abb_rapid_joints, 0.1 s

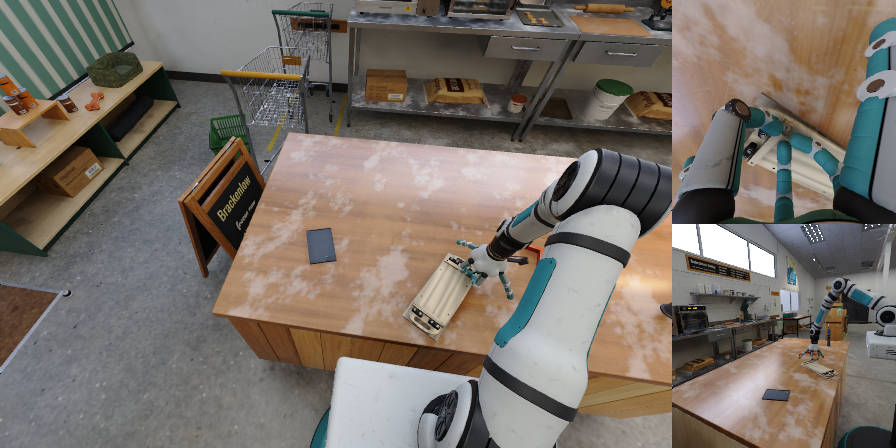R joints 22 50 103 9 26 -160, 552 -184 34, 6 5 -100, -63 77 0, 16, tips 0 -16 132, 113 -36 129, 9 13 133, -9 13 132, -113 -36 129. Torso joints 720. Base. Camera 18 197 900, 61 9 -78, 15 -99 0
MoveAbsJ [22.5,49.5,103.0,9.4,25.9,-160.1], vmax, fine, tool0;
g_MoveTo 15.7;
Set_thumb [0.0,-15.9,132.4];
Set_index [112.5,-36.3,129.2];
Set_middle [9.3,12.7,132.8];
Set_ring [-9.2,13.1,132.5];
Set_little [-112.6,-36.5,128.9];
Set_torso [720.0];
Set_base [0.0,0.0,0.0];

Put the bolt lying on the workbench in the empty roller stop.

MoveAbsJ [22.5,50.1,102.5,9.8,26.0,-160.5], vmax, fine, tool0;
Set_thumb [0.0,-16.4,132.7];
Set_index [112.8,-36.3,128.9];
Set_middle [9.4,13.0,133.0];
Set_ring [-8.9,13.3,133.1];
Set_little [-112.7,-36.4,128.8];
